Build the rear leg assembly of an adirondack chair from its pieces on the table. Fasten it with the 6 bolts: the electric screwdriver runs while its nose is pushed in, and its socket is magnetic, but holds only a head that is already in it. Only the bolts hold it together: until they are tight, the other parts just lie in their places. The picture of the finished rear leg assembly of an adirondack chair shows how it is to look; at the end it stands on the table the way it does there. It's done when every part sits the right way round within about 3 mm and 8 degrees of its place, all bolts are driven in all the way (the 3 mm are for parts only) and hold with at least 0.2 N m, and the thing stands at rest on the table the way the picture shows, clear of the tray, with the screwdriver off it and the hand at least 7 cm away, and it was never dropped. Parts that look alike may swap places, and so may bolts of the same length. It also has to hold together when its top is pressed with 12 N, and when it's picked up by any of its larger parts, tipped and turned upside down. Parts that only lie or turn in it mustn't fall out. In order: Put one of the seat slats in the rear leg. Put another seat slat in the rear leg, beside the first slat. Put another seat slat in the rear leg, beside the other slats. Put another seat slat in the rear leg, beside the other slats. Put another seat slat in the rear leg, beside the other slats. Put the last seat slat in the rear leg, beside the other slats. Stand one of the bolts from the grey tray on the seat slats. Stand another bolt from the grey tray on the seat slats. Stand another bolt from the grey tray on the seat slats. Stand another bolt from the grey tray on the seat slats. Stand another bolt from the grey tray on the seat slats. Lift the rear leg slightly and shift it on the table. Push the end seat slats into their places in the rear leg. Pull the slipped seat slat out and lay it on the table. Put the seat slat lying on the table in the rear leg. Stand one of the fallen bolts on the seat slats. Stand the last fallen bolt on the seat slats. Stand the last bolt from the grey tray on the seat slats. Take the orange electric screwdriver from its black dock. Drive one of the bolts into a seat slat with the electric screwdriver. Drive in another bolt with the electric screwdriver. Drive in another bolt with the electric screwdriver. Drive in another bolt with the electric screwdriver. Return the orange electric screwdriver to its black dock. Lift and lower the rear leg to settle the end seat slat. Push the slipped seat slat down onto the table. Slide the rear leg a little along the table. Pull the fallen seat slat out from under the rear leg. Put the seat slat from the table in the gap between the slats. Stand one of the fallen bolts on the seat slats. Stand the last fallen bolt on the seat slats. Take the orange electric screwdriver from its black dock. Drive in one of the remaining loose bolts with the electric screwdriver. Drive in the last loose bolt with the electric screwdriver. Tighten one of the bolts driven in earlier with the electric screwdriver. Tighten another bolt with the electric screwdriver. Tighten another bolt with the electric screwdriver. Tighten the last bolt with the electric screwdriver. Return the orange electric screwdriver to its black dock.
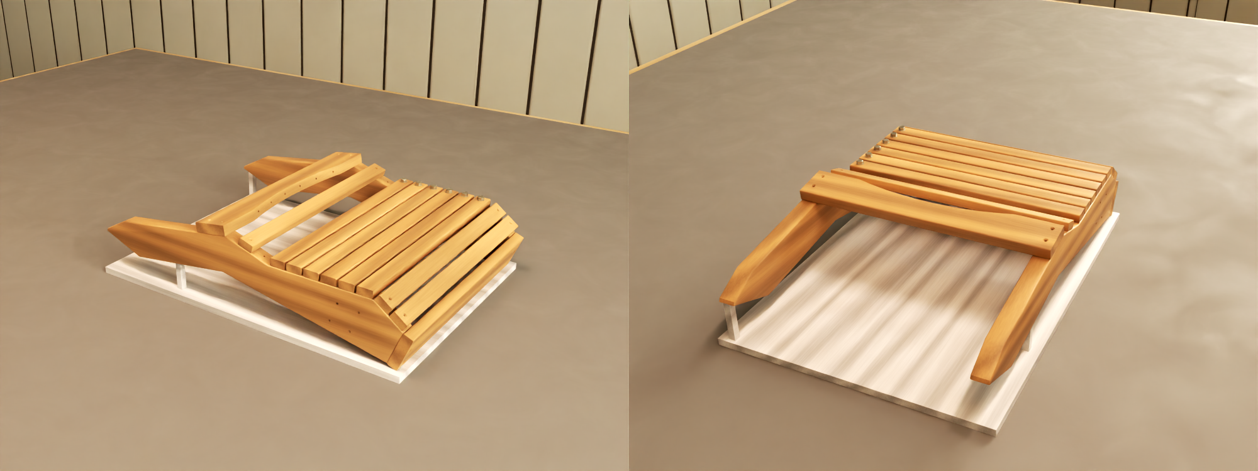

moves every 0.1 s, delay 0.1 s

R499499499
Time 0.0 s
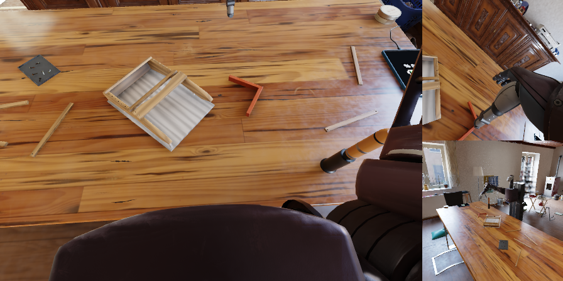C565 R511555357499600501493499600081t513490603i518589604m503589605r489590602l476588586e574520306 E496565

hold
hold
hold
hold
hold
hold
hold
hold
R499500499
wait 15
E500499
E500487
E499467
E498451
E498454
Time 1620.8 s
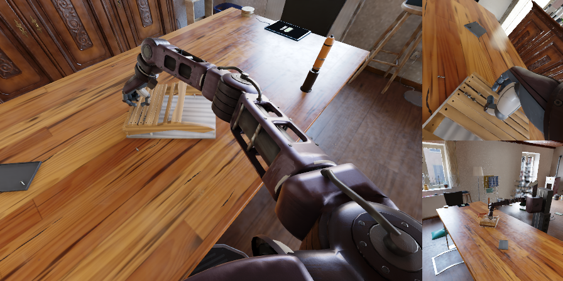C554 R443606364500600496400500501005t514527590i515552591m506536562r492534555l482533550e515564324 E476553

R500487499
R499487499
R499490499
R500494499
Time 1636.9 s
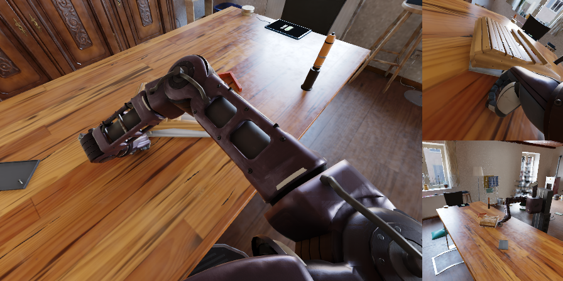C554 R440628335482598511547499588000t515534589i516545590m506537554r491534549l482534545e495552316 E476553

hold
hold
Rt500502499
hold
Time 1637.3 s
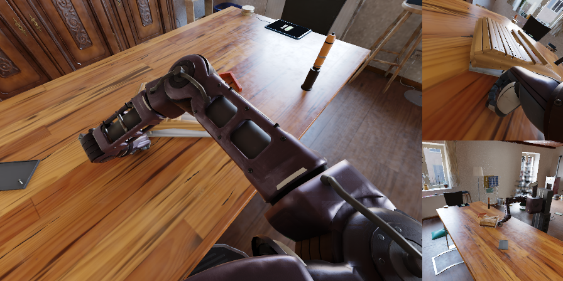C554 R440628335482598511547499588000t515534589i516545590m506537555r492535548l482535544e495552317 E476553

hold
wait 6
R500499499i500498500
R500495499
R500489499t500501500r500500501l500500501
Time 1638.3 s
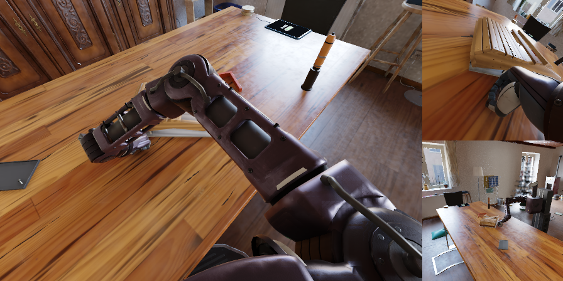C554 R440628335482598511547499588000t515534589i516545590m506537555r492535548l482535544e495552316 E476553

R500480499e502484501
R500473499m500500501e501476500
R499468499t500502499r500500501e501471498
R499467499
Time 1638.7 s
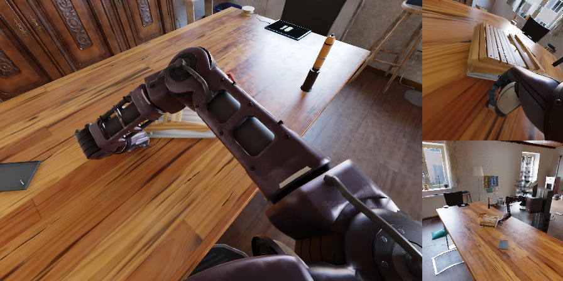C554 R440623335482598511547499588000t515534590i516545591m506537555r492535549l482535545e496548317 E476553

R500468499m500500501l500499501e503473497
R501470500
R500480500
R500489500e501491498
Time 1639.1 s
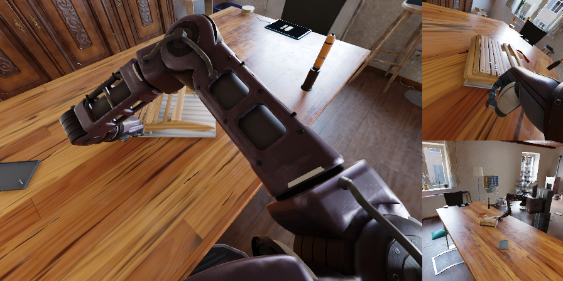C554 R440610335482598511547499588000t515534590i516545591m506537556r492535550l482534546e497536316 E476553

hold
hold
R500499499r500500501
hold
hold
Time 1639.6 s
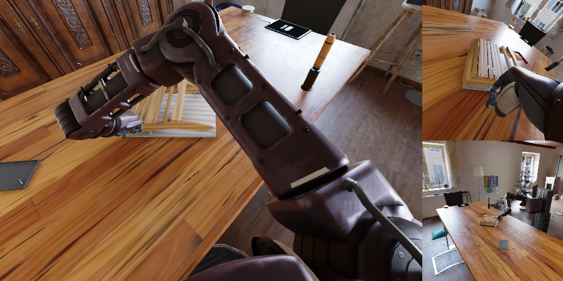C554 R440607335482598511547499588000t515534590i516545591m506537556r492535551l482534546e497534315 E476553

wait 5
R500495498
R500489498
R500476498e502480495
R500464499e504470492
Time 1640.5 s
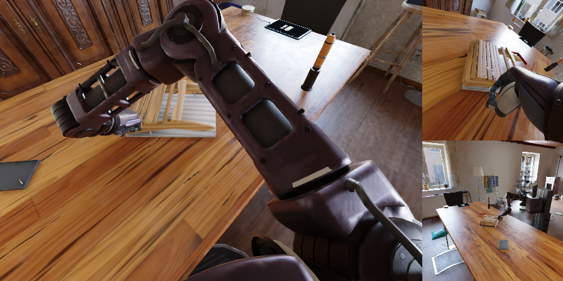C554 R440604335482598511547499588000t515534590i516545591m506537556r492535551l482534546e498533315 E476553

R500463499
R500474499e504481494
R500487500
hold
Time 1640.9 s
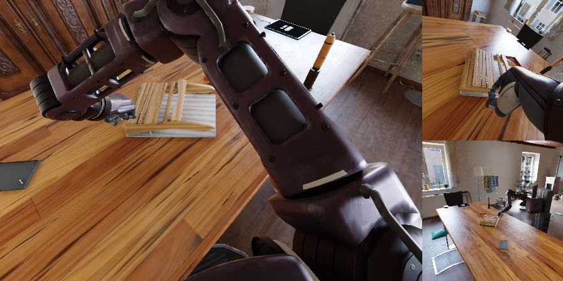C554 R440592335482598511547499588000t515534590i516545591m506537556r492535551l482534546e499523313 E476553

hold
hold
Rt500501500
hold
R499500498500498500500
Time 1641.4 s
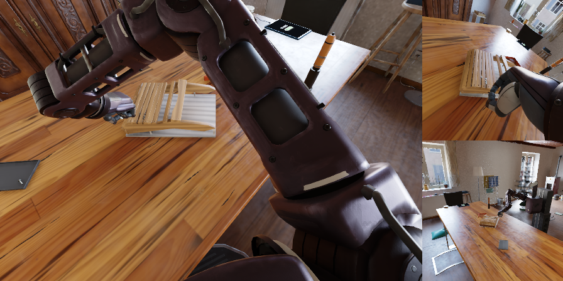C554 R440592335482598511547499588000t515534590i516545591m506537556r492535551l482534546e499522312 E476553

R496501496500493499500
R493502494499487498500t500502499
R490502492499481497500e505506505
R488502491499476496500
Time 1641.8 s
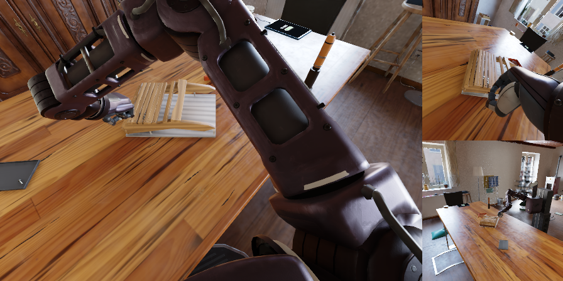C554 R439592334482598509539499592000t515534590i516545591m506537556r492535551l482534546e500522312 E476553

R487501492499471495500e510511510
R488500493499468495500e513512512
R490499496500466494500e516514514
R491498499501465494500e518514514
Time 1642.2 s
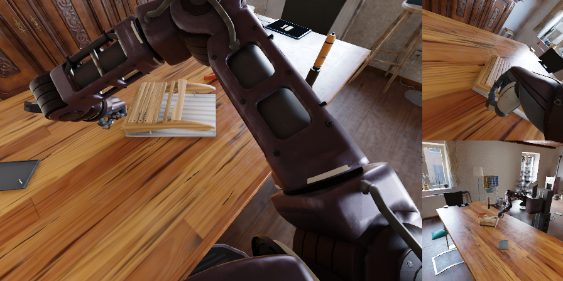C554 R435593331487599501504499600000t515534590i516545591m506537556r492535551l482534546e503526316 E476553

R493496502501464494500e519516514
R495496505502464495500e521519514
R497495508503465495500e521521513
R499496512503467495500e520523512
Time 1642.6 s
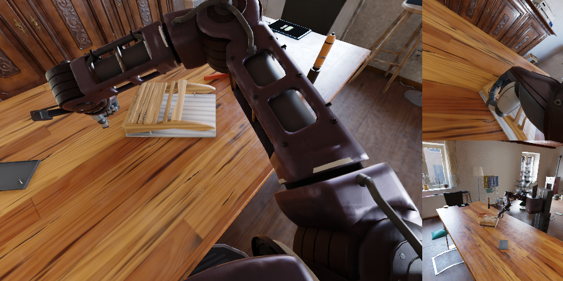C554 R433592332495600499457499590000t515534590i516545591m506537556r492535551l482534546e510532321 E476553

R501496514504468495500e519524511
R503497517504469496500e518524509
R504497519505471497500e516524507
R506499521505473498500e514524506
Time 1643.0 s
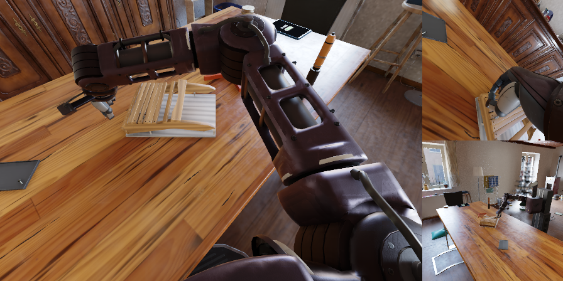C554 R433590338502600503423500564000t515534590i516545591m506537556r492535551l482534546e517541325 E476553

R507499522505475498500e512522504
R508500522505476498500e509520503
R508501522505478498500e506519502
R509500522505480499500
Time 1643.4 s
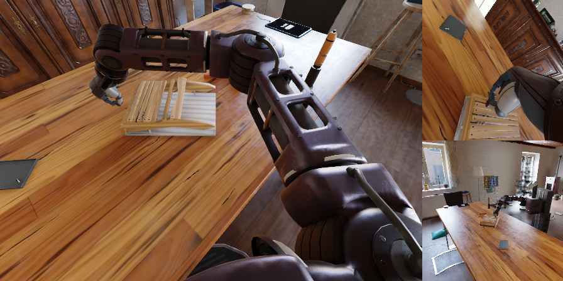C554 R436588347502600509406499534000t515534590i516545591m506537556r492535551l482534546e522547327 E476553

R510502522505482499500e503515500
R510502521504484500500
R509503519504487500500
R508503516504489500500e499509500
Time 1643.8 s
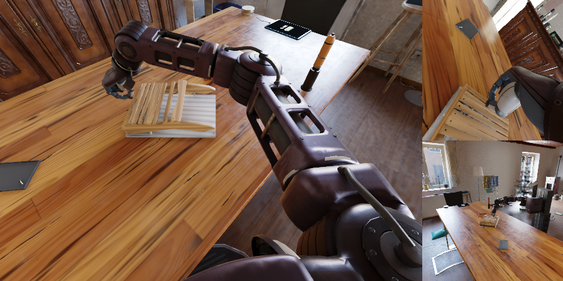C554 R440592357500599515400499509000t515534590i516545591m506537556r492535551l482534546e523556327 E476553

R507501513503491499500
R505501509502493499500
R504501507502495500500
hold
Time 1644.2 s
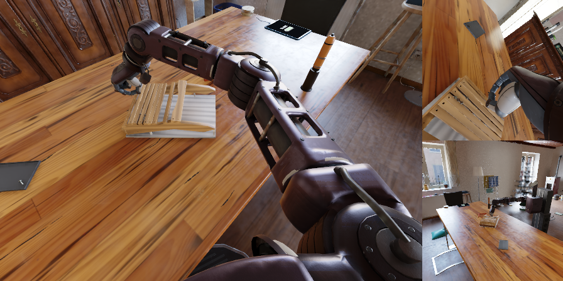C554 R443592363498598519400499496000t515534590i516545591m506537556r492535551l482534546e523558327 E476553

hold
hold
hold
Rt500501500
hold
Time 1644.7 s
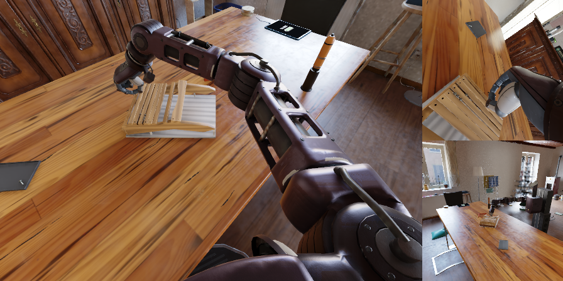C554 R443593364498598520400499494000t515534590i516545591m506537556r492535551l482534546e523559327 E476553

R500501499
R499504499
R499512499
R499522498500499500500
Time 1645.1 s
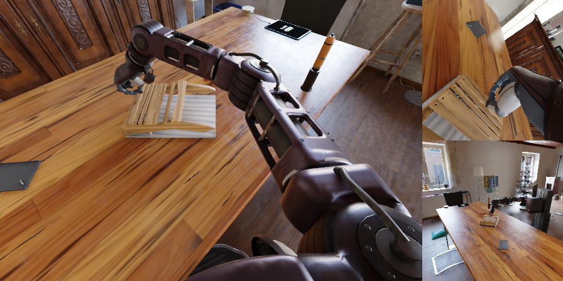C554 R443593364498598520400499494000t515534590i516545591m506537556r492535551l482534546e523559327 E476553

R500526499
R500525499
R499520499
R500518499
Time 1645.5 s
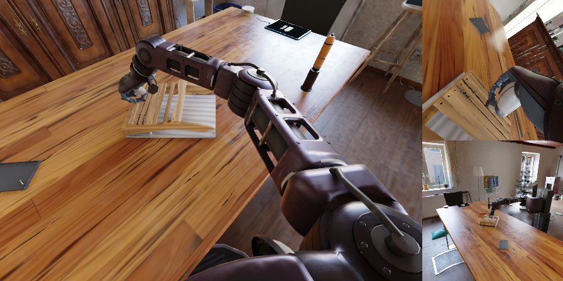C554 R443602364497598520400499493000t515534590i516545591m506537556r492535551l482534546e523564326 E476553

R500512499
R500507499
R499503499
hold
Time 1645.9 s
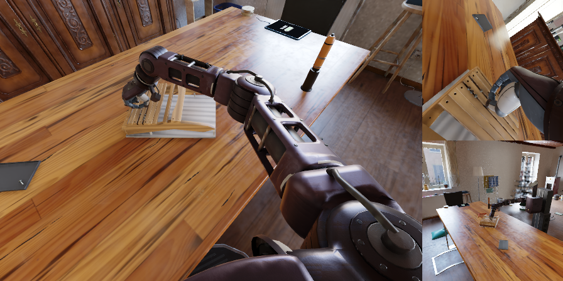C554 R443608364497598520400499493000t515534590i516545591m506537556r492535551l482534546e523567326 E476553

hold
hold
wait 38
Rt501502499
hold
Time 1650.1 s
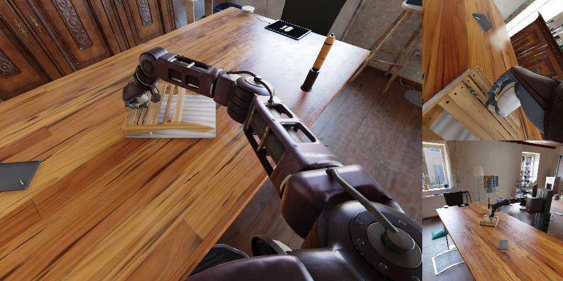C554 R443608364497598520400499493000t515534590i516545591m506537556r492535551l482534546e523567326 E476553

hold
hold
hold
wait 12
Rt500501500
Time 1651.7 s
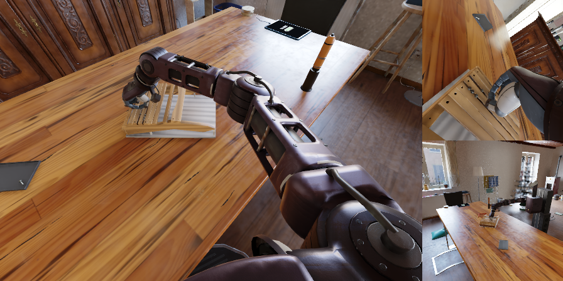C554 R443608364497598520400499493000t515534590i516545591m506537556r492535551l482534546e523567326 E476553

hold
hold
Rt500502499
hold
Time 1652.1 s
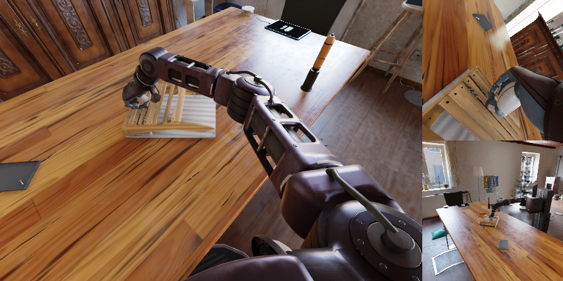C554 R443608364497598520400499493000t515534590i516545591m506537556r492535551l482534546e523567326 E476553

Ri501498499
hold
hold
hold
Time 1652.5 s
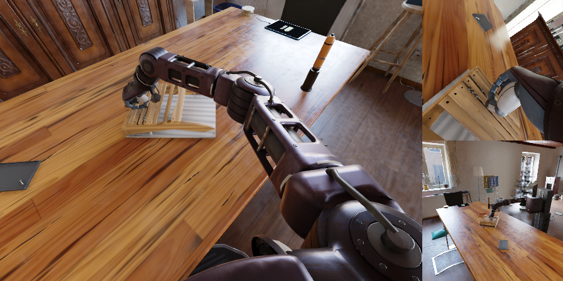C554 R443608364497598520400499493000t515534590i516545591m506537556r492535551l482534546e523567326 E476553

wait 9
R500500499500501500500
R500501498500503500500
R500503498500504500500
R501504499500505500500
